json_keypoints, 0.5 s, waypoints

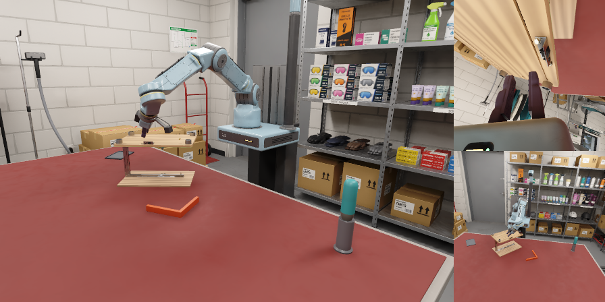R 686 36 216, -9 -57 -81, 70 54 -46, 22. Base. Camera 1221 1089 450, -66 -71 -26, -73 68 1
{"arm": {"points": [696.8, 104.9, 313.8, 671.3, 24.8, 225.7, 700.5, 47.3, 206.5]}, "base": [0.0, 0.0, 0.000]}

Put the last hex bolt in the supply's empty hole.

{"arm": {"points": [705.0, 86.3, 321.1, 667.4, 32.7, 218.1, 711.1, 36.0, 210.1]}, "base": [0.0, -0.4, 0.000]}
